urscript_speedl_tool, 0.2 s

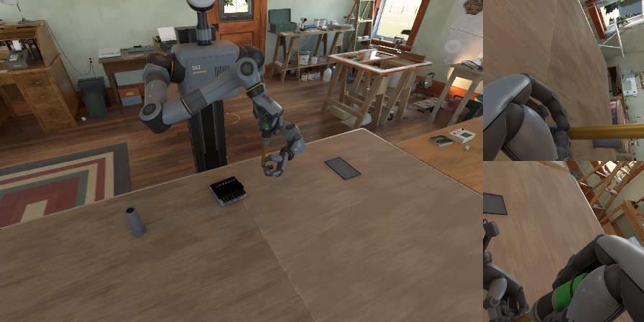R 95 429 758, -7 100 -2, 89 6 -46, 27, tips 17 16 124, 25 60 125, 6 59 125, -14 43 56. L 73 607 761, -96 -12 -23, -14 -50 85, 0, tips 17 -39 107, 24 -51 109, 6 -44 68, -13 -42 60. Base. Camera 722, -1 60 80, 100 2 0

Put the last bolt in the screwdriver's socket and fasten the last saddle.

speedl(in_tool([0.021, -0.031, -0.001, -0.20, -0.09, 0.00]), a=5) # right
rq_move(224) # right
set_thumb([0.000, 0.000, 0.000]) # right
set_index([0.000, 0.000, 0.000]) # right
set_middle([0.000, 0.000, 0.000]) # right
set_ring([0.000, 0.000, 0.000]) # right
speedl(in_tool([0.000, 0.000, 0.000, 0.00, 0.00, 0.00]), a=5) # left
rq_move(255) # left
set_thumb([0.000, 0.000, 0.000]) # left
set_index([0.000, 0.000, 0.000]) # left
set_middle([0.000, 0.000, 0.000]) # left
set_ring([0.000, 0.000, 0.000]) # left
set_base([0.000, 0.000, 0.00])
